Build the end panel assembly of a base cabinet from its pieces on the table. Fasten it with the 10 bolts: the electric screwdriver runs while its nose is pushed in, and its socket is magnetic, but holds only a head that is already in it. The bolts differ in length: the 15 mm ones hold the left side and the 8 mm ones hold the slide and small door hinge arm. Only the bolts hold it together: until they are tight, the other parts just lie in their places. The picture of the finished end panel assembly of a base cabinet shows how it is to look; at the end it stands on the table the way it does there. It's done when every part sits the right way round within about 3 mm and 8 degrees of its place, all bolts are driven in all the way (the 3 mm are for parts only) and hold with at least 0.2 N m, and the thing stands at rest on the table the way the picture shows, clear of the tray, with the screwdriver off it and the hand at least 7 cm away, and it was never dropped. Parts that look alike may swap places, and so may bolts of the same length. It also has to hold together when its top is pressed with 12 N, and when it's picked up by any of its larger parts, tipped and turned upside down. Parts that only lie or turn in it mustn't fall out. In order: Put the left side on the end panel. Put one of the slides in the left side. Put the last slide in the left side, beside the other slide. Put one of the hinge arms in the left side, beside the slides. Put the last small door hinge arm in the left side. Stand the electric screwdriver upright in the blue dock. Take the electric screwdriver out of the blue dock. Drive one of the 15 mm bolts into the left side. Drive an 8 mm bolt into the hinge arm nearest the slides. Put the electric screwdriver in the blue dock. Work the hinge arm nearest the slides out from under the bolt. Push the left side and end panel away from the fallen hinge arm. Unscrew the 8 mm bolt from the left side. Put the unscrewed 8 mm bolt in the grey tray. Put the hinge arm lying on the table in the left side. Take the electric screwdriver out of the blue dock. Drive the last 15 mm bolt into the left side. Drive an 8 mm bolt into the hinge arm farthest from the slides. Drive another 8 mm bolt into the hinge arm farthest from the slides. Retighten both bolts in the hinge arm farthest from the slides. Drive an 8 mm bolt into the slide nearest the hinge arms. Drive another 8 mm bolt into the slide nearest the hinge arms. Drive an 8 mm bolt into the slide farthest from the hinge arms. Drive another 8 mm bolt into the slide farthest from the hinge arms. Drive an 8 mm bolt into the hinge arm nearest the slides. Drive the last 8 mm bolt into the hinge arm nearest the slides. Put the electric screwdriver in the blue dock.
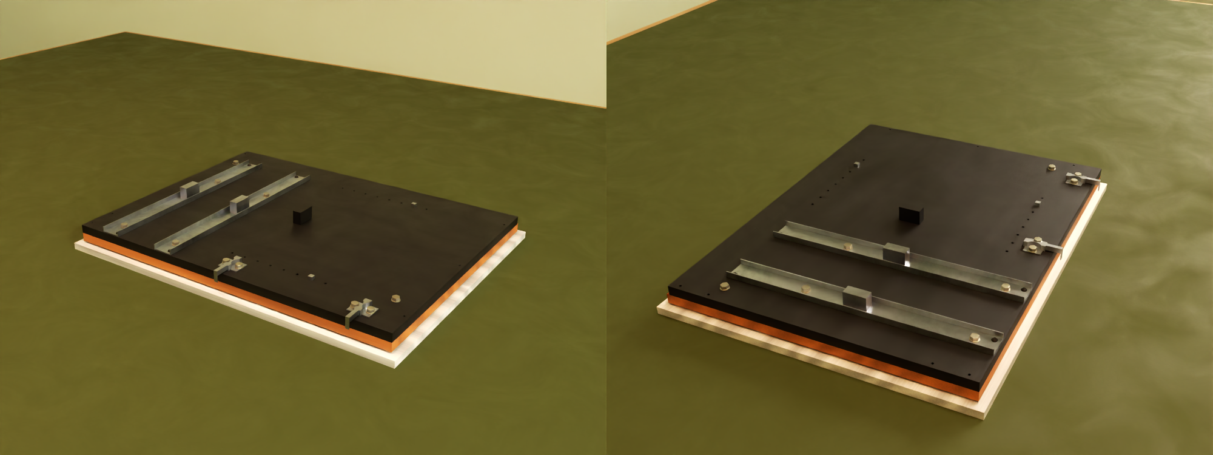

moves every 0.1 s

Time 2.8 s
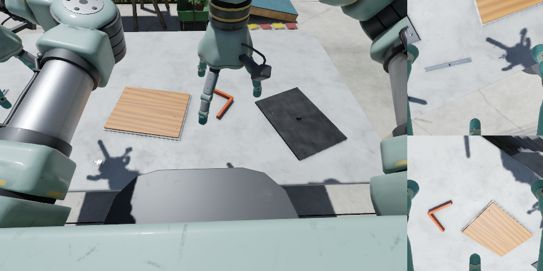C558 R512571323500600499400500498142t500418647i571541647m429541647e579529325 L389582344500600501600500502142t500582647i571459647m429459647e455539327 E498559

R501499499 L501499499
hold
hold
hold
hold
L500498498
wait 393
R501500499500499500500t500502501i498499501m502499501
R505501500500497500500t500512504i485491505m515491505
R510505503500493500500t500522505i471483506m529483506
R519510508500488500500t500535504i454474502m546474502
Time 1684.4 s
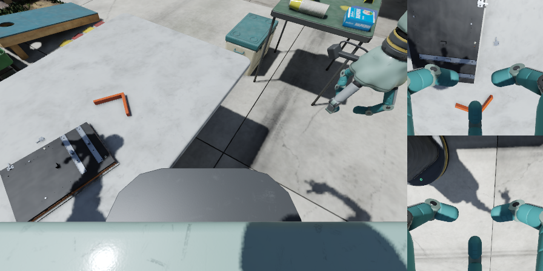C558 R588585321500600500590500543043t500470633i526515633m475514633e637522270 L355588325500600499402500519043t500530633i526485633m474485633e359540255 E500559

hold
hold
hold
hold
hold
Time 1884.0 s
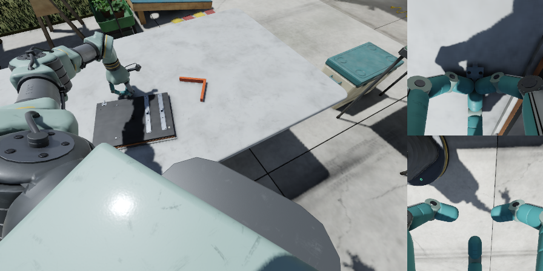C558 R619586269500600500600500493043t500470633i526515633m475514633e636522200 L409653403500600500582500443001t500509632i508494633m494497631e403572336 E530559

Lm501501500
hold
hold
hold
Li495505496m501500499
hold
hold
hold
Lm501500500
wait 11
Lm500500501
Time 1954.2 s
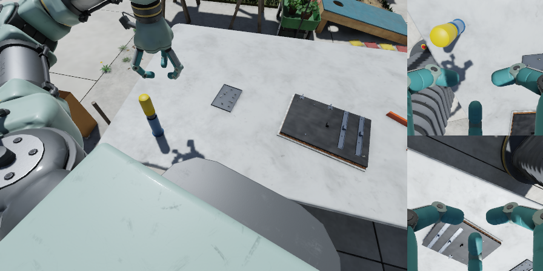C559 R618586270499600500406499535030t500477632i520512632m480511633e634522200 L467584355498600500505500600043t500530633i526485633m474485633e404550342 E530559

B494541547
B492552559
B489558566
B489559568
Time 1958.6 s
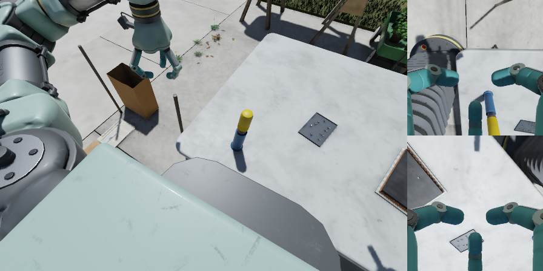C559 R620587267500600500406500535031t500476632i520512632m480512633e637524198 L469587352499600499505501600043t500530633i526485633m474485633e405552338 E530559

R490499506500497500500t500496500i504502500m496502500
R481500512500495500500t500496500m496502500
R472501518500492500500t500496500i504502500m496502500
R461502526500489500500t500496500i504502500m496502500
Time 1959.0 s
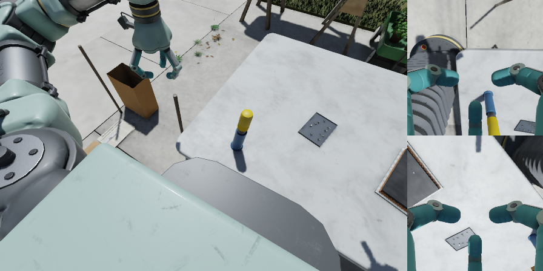C559 R617587269500600499405500532038t500472632i523513632m476513633e637522203 L469587352499600499505501600043t500530633i526485633m474485633e405552338 E530559

R451502533500486500500t500497500i504502500m497502500
R444503538500484500500t500496502i504503502m496503502
R440503541500483500500t500496503i505503505m495503505e486484570
R438503542501483501500t500496504
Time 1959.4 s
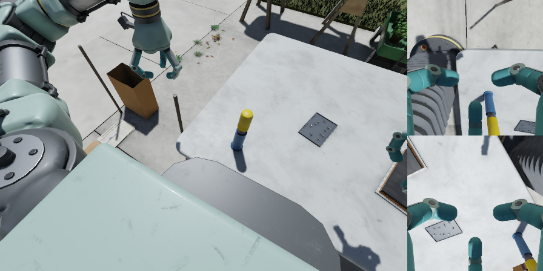C559 R601588281501600499401501517050t500467634i529517634m471517635e634518220 L469587352499600499505501600043t500530633i526485633m474485633e405552338 E530559

R437503543501483501500i504502505m496502505
R436502543501483501500t500495505i503502504m497502504
R435502543501482501500t500497504i503502504
R435502543500482501500t500494507i503502505m497502505
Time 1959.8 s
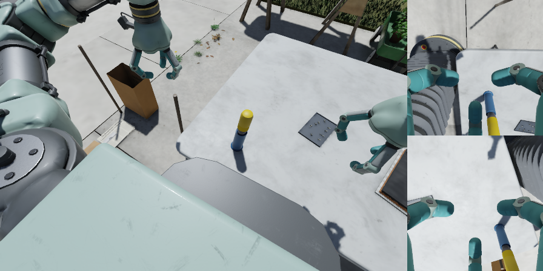C559 R585589292501600499400501501059t500463638i533519640m467519640e627515242 L469587352499600499505501600043t500530633i526485633m474485633e405552338 E530559

R436502543500482501500t500496504i502501503m498501503e458496568
R438502543500482500500t500495505i504502505m496502505
R439503542501483500500t500499502i502501503
R439503542501483500500t500495503i504503503m495503503
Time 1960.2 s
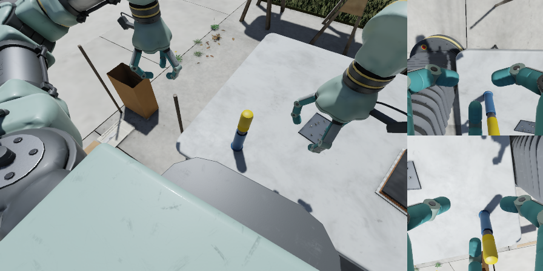C559 R563590307501600499402501480070t500457645i538522645m463522645e613513262 L469587352499600499505501600043t500530633i526485633m474485633e405552337 E530559

R440502542501483501500t500497501i502501501m498501501
R442501542501483501500t500495501i503502501m497502501
R444500541501483501500
R450500537501485500500i502501500
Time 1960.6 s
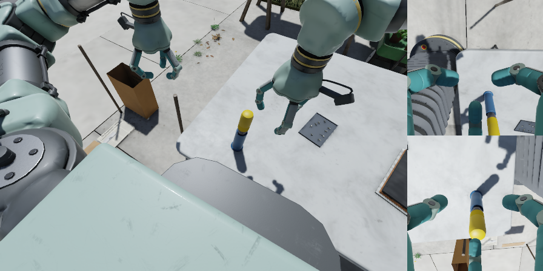C559 R544588321500600499407500463078t500453646i540523647m459524647e596511277 L468584353499600499505501600043t500530633i526485633m474485633e404549339 E530559

R457500531501488500500
R468500522501491500500
R478500515501494501500
hold
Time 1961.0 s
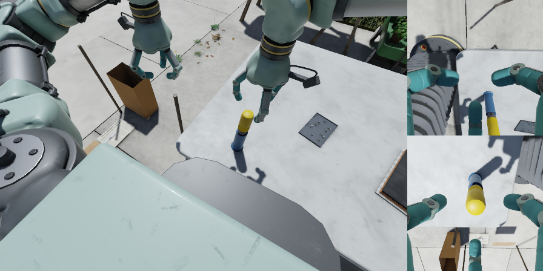C559 R533588329501600499412500453079t500452646i541524647m459524647e585513285 L468584352499600499505501600043t500530633i526485633m474485633e404549339 E530559

R495499503
R498499500500499500500
hold
hold
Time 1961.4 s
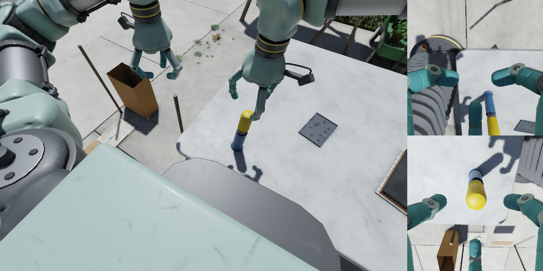C559 R531588331500600500413500452080t500452646i541524647m459524647e583513286 L468584352499600499505501600043t500530633i526485633m474485633e404549339 E530559

hold
hold
hold
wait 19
R501502498
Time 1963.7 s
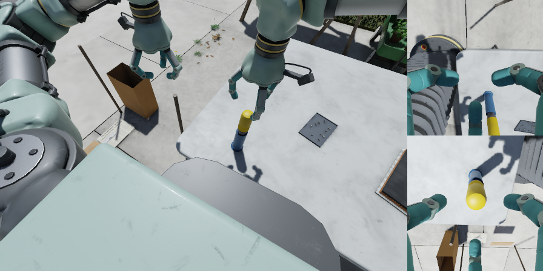C559 R531588331500600499413500452080t500452646i541524647m459524647e583513286 L468584353499600499505501600043t500530633i526485633m474485633e404549339 E530559

R501507498
R501516497
R501524497
R501531496
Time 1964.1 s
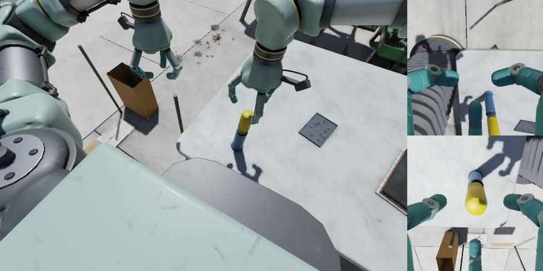C559 R531592331500600499412500452080t500452646i541524647m459524647e583516286 L468584353499600499505501600043t500530633i526485633m474485633e404549339 E530559

R501534496
R501536496
R501537497
R501537497
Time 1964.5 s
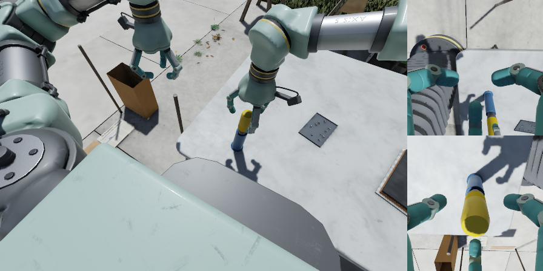C559 R531603330500600499413500452080t500452646i541524647m459524647e584522288 L468584353499600499505501600043t500530633i526485633m474485633e404549339 E530559

R501537497500500499500
R500536497
R500534498
R500528499
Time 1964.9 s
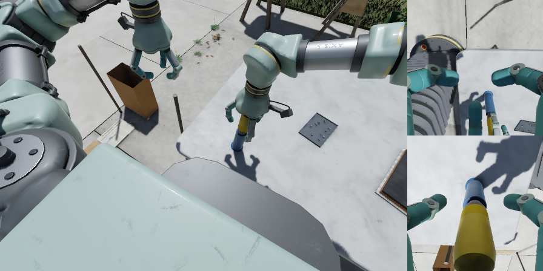C559 R532614330501600499413501452080t500452646i541524647m459524647e584530290 L468584352499600499505501600043t500530633i526485633m474485633e404549339 E530559

R500520499
R500511499
R500505498
hold
